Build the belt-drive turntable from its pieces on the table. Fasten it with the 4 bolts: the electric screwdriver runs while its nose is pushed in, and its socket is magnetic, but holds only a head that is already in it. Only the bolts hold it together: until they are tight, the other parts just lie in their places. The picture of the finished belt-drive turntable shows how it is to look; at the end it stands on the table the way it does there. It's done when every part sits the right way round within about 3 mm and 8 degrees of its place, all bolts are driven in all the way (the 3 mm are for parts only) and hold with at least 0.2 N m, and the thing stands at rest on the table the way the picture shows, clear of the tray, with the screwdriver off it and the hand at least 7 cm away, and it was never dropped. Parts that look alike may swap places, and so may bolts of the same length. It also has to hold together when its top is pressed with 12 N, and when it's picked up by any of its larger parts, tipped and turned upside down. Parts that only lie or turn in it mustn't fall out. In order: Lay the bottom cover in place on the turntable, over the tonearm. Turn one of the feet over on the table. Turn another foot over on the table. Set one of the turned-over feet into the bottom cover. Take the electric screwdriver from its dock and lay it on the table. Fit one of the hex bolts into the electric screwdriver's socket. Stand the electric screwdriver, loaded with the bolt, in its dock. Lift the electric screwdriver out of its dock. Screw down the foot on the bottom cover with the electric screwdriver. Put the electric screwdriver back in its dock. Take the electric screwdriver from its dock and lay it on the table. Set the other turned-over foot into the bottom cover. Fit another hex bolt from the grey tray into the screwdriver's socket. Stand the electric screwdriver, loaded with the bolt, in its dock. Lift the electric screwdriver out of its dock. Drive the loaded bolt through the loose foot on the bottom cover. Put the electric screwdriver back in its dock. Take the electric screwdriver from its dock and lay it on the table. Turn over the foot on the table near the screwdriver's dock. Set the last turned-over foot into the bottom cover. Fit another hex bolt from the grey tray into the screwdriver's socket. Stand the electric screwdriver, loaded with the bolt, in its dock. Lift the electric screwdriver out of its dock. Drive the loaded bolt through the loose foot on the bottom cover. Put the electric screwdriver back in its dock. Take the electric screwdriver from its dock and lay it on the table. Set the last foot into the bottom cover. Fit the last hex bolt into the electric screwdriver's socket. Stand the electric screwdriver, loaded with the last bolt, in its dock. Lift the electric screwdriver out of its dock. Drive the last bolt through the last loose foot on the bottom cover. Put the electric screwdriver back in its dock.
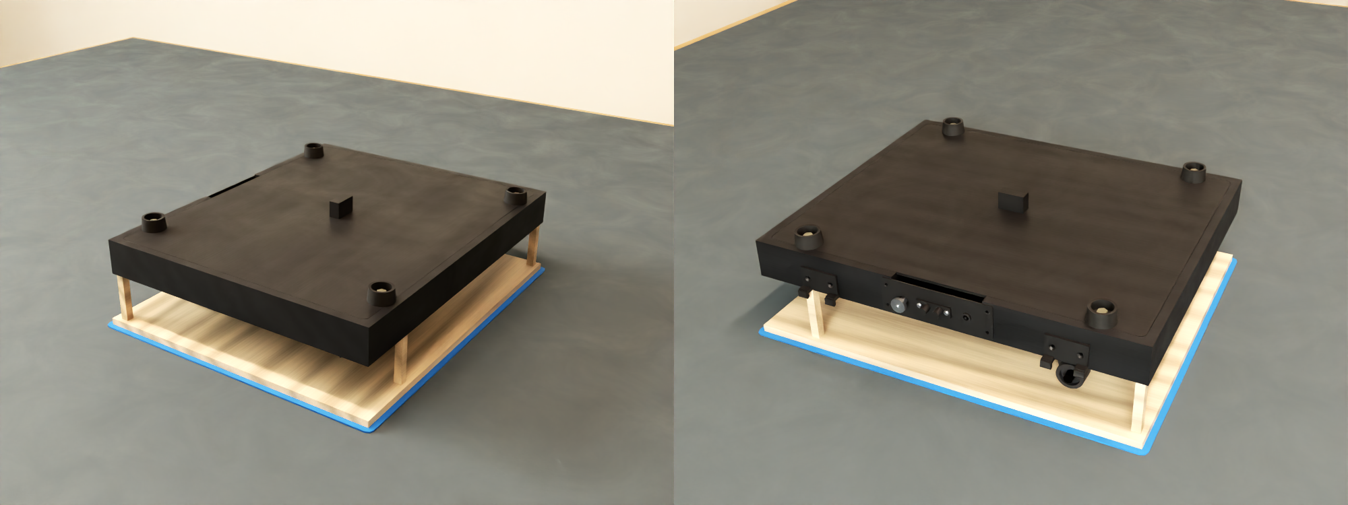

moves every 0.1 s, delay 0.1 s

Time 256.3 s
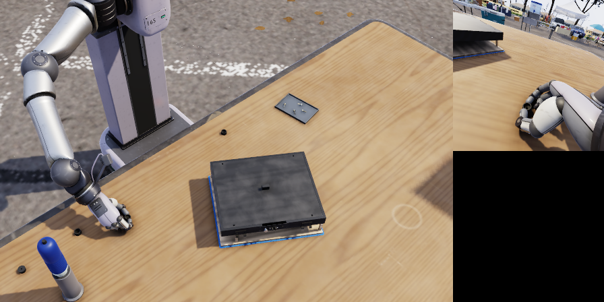C550 R442755408545585527544505410005t515525591i515550592m506536557r492534551e385696483

R500501501
R500502500
hold
R500499501
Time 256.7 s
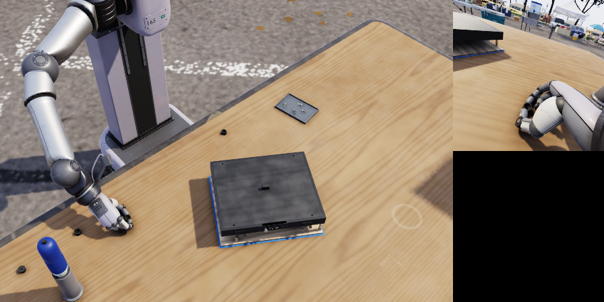C550 R442755408545585527544505410005t515525591i515550591m506536557r492534551e385696483

hold
hold
hold
hold
hold
